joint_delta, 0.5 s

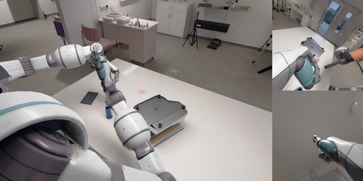R joints 37 26 -56 118 23 39 81, 400 140 544, -41 80 45, 62 -12 77, 0, tips 84 117 98, 32 53 89, 7 55 86. L joints 60 51 -56 95 120 -79 2, 540 149 309, -75 -36 -56, -55 81 22, 0, tips 25 -49 133, 28 -65 135, 9 -54 84. Torso joints 560. Base. Camera 16 -441 884, 63 46 -63, 58 -81 -1

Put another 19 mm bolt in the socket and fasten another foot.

R504503498502498496501500t499501500i500501496m501502496 L508498499510504487517500t501498499i501502499m500500500 B500500500
